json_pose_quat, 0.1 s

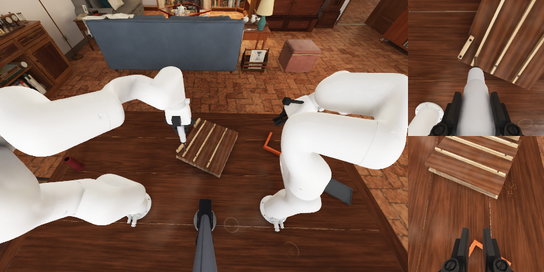R 415 -354 250, 0 64 -77, 100 0 0, 17. L 341 119 264, 0 0 -100, 0 -100 0, 34. Camera -87 2 799, 59 2 -81, 3 -100 0
{"right": {"position": [0.415, -0.354, 0.250], "rotation": [0.242, -0.664, -0.665, -0.242], "gripper": 0.017}, "left": {"position": [0.341, 0.119, 0.264], "rotation": [0.000, -1.000, -0.001, -0.001], "gripper": 0.034}}

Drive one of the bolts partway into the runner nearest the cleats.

{"left": {"position": [0.340, 0.120, 0.261], "rotation": [0.001, -1.000, -0.001, 0.001], "gripper": 0.000}}
